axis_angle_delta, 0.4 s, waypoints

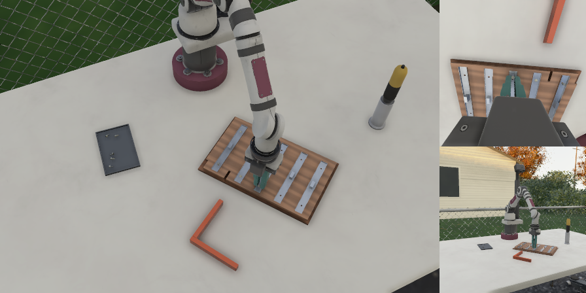R 453 -28 42, 0 0 -100, -82 -58 0, 7. Camera 942 -367 1071, -51 23 -83, 42 91 0

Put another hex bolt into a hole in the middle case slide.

position: -0.3 0.4 -0.5; gripper: 0.7
